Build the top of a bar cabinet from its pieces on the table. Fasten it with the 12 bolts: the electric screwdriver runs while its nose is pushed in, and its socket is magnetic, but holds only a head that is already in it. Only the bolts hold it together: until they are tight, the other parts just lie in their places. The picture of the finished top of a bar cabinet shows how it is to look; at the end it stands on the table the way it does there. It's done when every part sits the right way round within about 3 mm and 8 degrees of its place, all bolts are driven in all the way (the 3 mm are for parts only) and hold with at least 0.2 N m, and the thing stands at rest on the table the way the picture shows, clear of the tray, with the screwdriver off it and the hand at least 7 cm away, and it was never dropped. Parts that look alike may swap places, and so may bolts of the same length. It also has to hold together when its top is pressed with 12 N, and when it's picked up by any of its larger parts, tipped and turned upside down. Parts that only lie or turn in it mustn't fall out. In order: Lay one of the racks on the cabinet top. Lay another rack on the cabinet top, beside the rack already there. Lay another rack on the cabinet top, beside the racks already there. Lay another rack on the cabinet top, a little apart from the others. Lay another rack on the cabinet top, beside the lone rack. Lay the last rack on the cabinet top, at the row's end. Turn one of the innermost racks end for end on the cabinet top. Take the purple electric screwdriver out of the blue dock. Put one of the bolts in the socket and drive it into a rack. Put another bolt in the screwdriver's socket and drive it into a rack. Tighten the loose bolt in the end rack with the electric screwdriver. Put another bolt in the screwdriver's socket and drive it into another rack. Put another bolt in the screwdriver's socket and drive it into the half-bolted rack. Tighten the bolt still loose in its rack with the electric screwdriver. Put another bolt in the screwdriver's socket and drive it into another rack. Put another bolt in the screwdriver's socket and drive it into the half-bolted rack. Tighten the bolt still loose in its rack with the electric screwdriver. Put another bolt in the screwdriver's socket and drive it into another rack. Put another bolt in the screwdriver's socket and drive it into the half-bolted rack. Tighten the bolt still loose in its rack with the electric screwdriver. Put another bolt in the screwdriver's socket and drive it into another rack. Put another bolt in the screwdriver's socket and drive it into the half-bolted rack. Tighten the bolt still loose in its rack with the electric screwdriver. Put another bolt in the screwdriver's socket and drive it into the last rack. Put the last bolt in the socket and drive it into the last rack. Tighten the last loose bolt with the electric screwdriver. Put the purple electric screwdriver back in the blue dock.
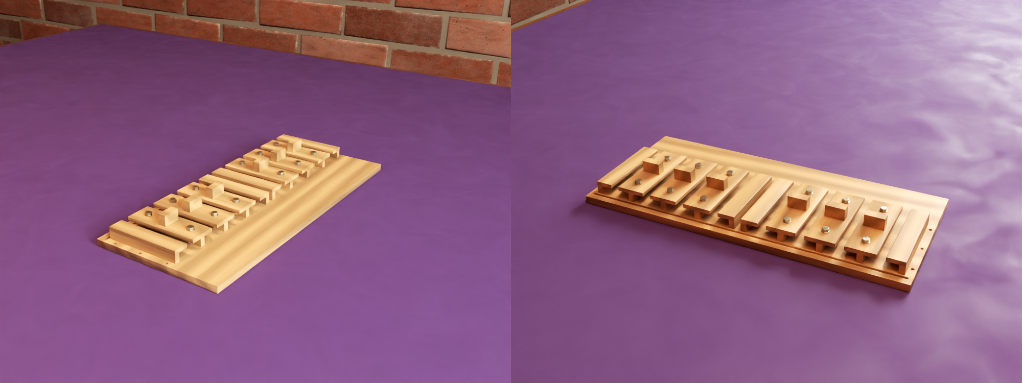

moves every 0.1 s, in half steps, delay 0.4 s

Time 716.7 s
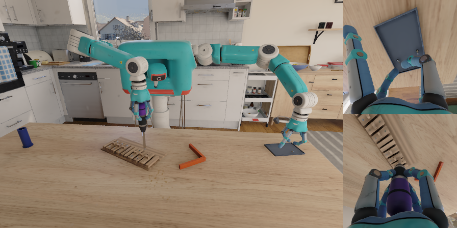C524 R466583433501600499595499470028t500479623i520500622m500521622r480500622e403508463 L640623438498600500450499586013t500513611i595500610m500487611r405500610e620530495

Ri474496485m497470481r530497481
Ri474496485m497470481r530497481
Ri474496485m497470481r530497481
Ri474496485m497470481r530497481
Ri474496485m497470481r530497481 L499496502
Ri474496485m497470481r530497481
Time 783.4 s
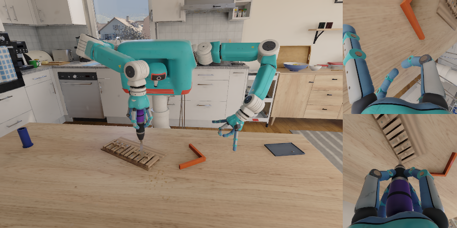C524 R466584418497600498595502470029t500479623i520500622m500522622r478500622e412513462 L560618449443582507427453450013t500513611i596500609m500487611r405500610e617524490

Ri475510485m497467479r533509479 L539500495531446486500e499488498
Ri475510485m497467479r532509479 L538502497531446488500
Rt499518491i475510485m497467479r533509479 L538496492529444488500
Rt499518491i475510485m497468479r532509480 L538500497529442488500
Rt499518491i475510485m497467479r532509480 L539496495527442487500
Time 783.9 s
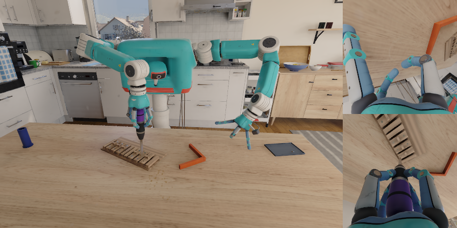C524 R466584418497600498595502470029t500479623i520500622m500522622r478500622e412513462 L571619448450586507460483410013t500513611i596500609m500487611r405500610e618520491

Rt499518491i475510485m497467479r532509480 L540498497527442487500
Rt499517491i475510485m497467479r533509479 L540498497525444486500
Rt499517491i475510485m496467479r533509479 L541498495525442486500
Rt499518491i475510485m496467479r532509480 L539498495524440488500
Rt499518491i475510485m496467479r532509480 L540498497524440488500
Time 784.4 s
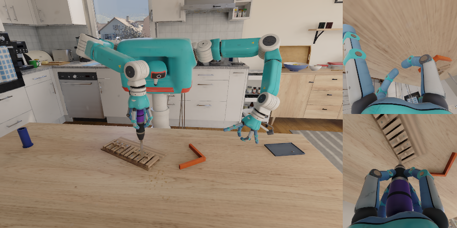C524 R466584418497600498595502470029t500479623i520500622m500522622r478500622e412513462 L582619446456590505511511401013t500513611i596500609m500487611r405500610e618518491

Rt499518491i475510485m496467479r532509480 L539498495522440488500
Rt499517491i475510485m496467479r533509479 L541500495520440487500e496492493
Rt499517491i475510485m496467479r533509479 L539500495520440489500
Rt499517491i475510485m496467479r532509479 L539498495518440489500
Rt499518491i475510485m496467479r532509480 L538500497518440489500
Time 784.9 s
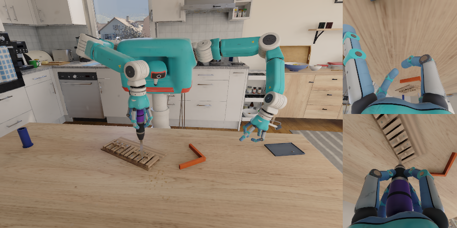C524 R466584418497600498595502470029t500479623i520500622m500522622r478500622e412513462 L593620444464593504562527426013t500513611i596500609m500487611r405500610e617516491

Rt499518491i475510485m496467479r532509480 L540498497516438488500
Rt499517491i475510485m496467479r532509479 L539498495516438488500
Rt499517491i475510485m496467479r533509479 L541498495515438490500
Rt499517491i475510485m496467479r532509479 L538498497514438489500
Rt499517491i475510486m496467479r532509480 L540498497514438489500
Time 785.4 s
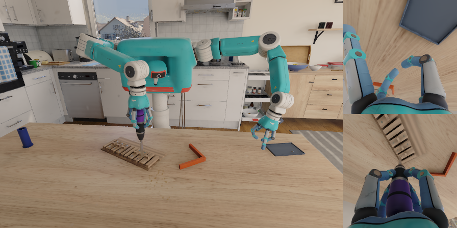C524 R466584418497600498595502470029t500479623i520500622m500522622r478500622e412513462 L604621443472596503593528477013t500513611i596500609m500487611r405500610e617515490

Rt499517491i475510486m496467479r532509480 L539498495512436489500
Rt499517491i475510486m496467479r532509480 L539498495511436491500
Rt499517491i475510486m496467479r533509480 L539498495509436490500e493498488
Rt499517491i475510486m496467479r533509480 L540498497509436490500
Rt499517491i475510486m496467479r532509480 L539498495507436490500
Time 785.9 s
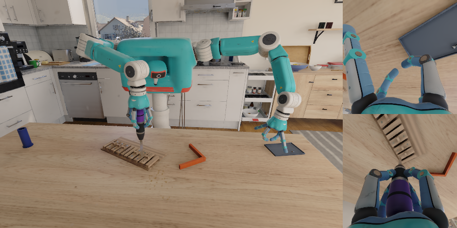C524 R466584418497600498595502470029t500479623i520500622m500522622r478500622e412513462 L615621441480598502592518536013t500513611i596500609m500487611r405500610e616515489

Rt499517491i475510486m496467479r532509480 L539498495507438490500e499508496
Rt499517491i475510486m496467479r532509480e498506499 L539498495507438492500
Rt499517491i475510486m496467479r533509479 L540500497505436491500e496508493
Rt499517491i476510486m496467479r532509480 L540500497505436491500
Rt499517491i476510486m496467479r532509479 L539494495503436490500
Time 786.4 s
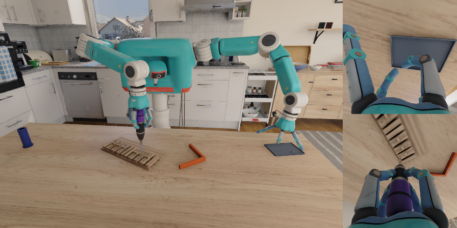C524 R466584418497600498595502470029t500479623i520500622m500522622r478500622e412513462 L626622439488599501556506583013t500513611i596500609m500487611r405500610e615515486

Rt499517491i476510486m496467479r532509480 L538500499503438490500
Rt499517491i476510486m496467479r533509479 L539498495501440490500
Rt499517491i476510486m496467479r533509479 L528498496500452494500
Rt499517491i476510486m496467479r532509479 L521498500499468496500
Rt499517491i476510486m496467479r532509480 L510498501499482498500
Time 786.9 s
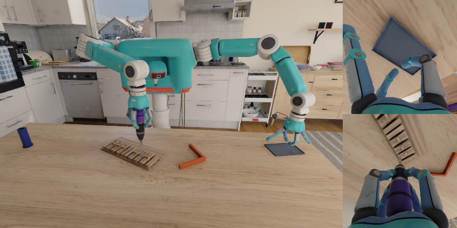C524 R466584418497600498595502470029t500479623i520500622m500522622r478500622e412513462 L636622438496600500500500600013t500513611i596500609m500487611r405500610e614518484

Rt499517491i476510486m496467479r532509480
Rt499517491i476510486m495467479r533509479
Rt499517491i476510486m495467479r533509479 L499496502
Rt499517491i476510486m495467479r532509479
Rt499517491i476510486m495467479r532509480
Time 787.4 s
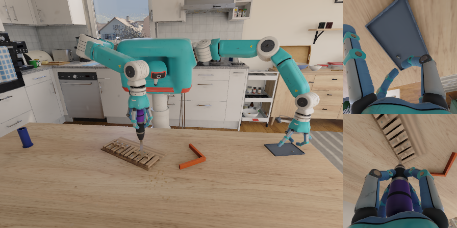C524 R466584418497600498595502470029t500479623i520500622m500522622r478500622e412513462 L642623437500600500468500595013t500513611i596500609m500487611r405500610e613520482

Rt499517491i476510486m495467479r532509480
Rt499517491i476510486m495467479r533509479
Rt499517491i476510486m495467479r533509479
Rt499517491i476510486m495467479r532509479
Rt499517491i476510486m495467479r532509480
Rt499517491i476510486m495467479r532509480
Rt499517491i476510486m495467479r533509479
Rt499517491i476510486m495467479r533509479
Rt499517491i476510486m495467479r532509479
Rt499517491i476510486m495467479r532509480
Rt499517491i476510486m495467479r532509479
Rt499517491i476510486m495467479r533509479
Rt499517491i476510486m495467479r533509479
Rt499517491i476510486m495467479r532509479
Rt499517491i476510486m495467478r532509479
Rt499517491i476510486m495467479r532509479
Rt499517491i476510486m495467479r532509479
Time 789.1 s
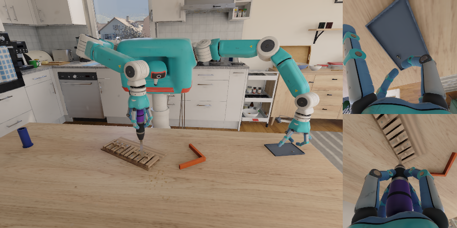C524 R466584418497600498595502470029t500479623i520500622m500522622r478500622e412513462 L642623437500600500468500595013t500513611i596500609m500487611r405500610e613520482

Rt499517491i476510486m495467479r532509479
Rt499517491i476510486m495467479r532509479
Rt499517491i477510486m495467478r532509479
Rt499517491i477510486m495467478r532509479
R501496504t499517491i477510486m495467479r532509479
R501500504t499517491i477510487m495468479r532509479
R501504502t499517491i477510487m495468479r532509479
R503506503t499517491i477510487m495467479r533509479
R503506503t499517491i477510487m495467479r533509479
R503504505t499517491i477510487m494467479r532509479
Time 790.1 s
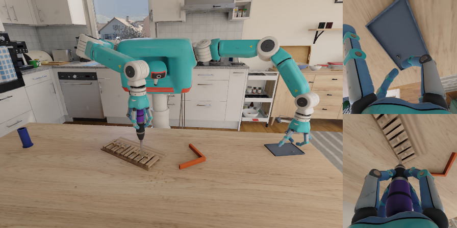C524 R466584418497600498595502470029t500479623i520500622m500522622r478500622e412513462 L642623437500600500468500595013t500513611i596500609m500487611r405500610e613520482

R501502504t499517491i477510487m494467479r532509479
R501502502t499517491i477510487m494467479r532509479
R502502501t499517491i477510487m494467479r533509479
R502500501t499517491i477510487m494467479r533509479
R499500502t499517491i477510487m494468479r532509479
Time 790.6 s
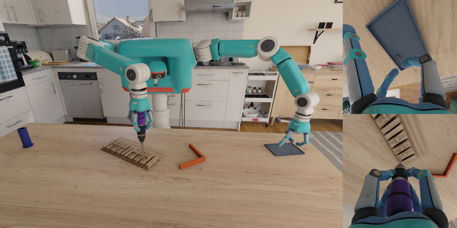C524 R467587419497600498595502470029t500479623i520500622m500522622r478500622e412515462 L642623437500600500468500595013t500513611i596500609m500487611r405500610e613520482

R499494502t499517491i477510487m494468479r532509479
R499494502t499517491i477510487m494468479r532509479
Rt499517491i477510487m494467479r532509479
Rt499517491i477510487m494468479r532509479
Rt499517491i477510487m494468479r532509479
Rt499517491i477510487m494468479r532509479
